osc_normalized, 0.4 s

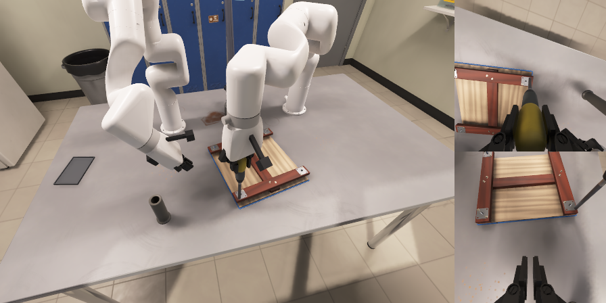R 445 -279 127, -5 54 -84, 100 9 -1, 8. L 562 -117 221, 0 -1 -100, 31 -95 1, 34. Camera 940 -231 658, -69 14 -71, 22 98 -2

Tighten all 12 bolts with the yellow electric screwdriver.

[0.000, 0.000, 0.000, 0.000, 0.000, 0.000, 0.80, -0.010, 0.008, -0.027, 0.000, 0.000, 0.000, 1.00]
